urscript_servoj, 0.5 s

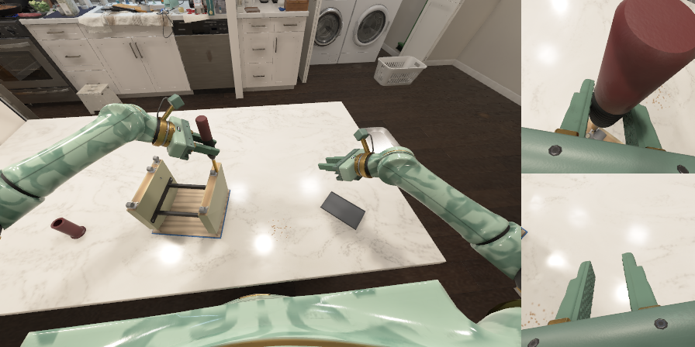R joints 13 53 -23 111 69 -51 8, 495 -267 209, 64 43 -64, 56 -83 1, 30. L joints 62 43 -63 97 111 -60 -21, 519 88 298, 21 -75 -63, -96 -26 -1, 29. Torso joints 411. Base. Camera 116 -8 680, 61 -6 -79, -11 -99 0
servoj([0.2273, 0.9230, -0.4006, 1.9421, 1.2098, -0.8859, 0.1362]) # right
rq_move(186) # right
servoj([1.0751, 0.7517, -1.1007, 1.6860, 1.9399, -1.0509, -0.3589]) # left
rq_move(187) # left
set_torso([0.411])
set_base([0.000, 0.000, 0.0000])

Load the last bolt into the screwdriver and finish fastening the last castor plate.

servoj([0.2293, 0.9220, -0.4014, 1.9408, 1.2102, -0.8873, 0.1367]) # right
servoj([1.0028, 0.7199, -1.0041, 1.6773, 1.9111, -1.1249, -0.3395]) # left
rq_move(255) # left
